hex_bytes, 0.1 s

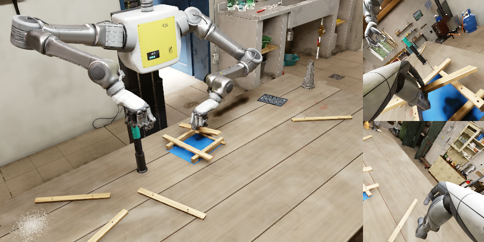R -184 572 961, 0 100 0, 89 0 -46, 22, tips 15 24 122, 17 78 123, 7 47 81, -11 43 71. L 24 793 1292, -16 97 -16, 78 23 58, 7, tips 17 -36 121, 18 -69 124, 7 -48 67, -11 -46 60. Base. Camera 876, -4 50 87, 100 7 0

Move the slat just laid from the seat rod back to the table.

800800800800800800C9480080080080080080080080080080080080082A8977DB7EE81A8B4FFF800800800800800800800800800800800800800800800
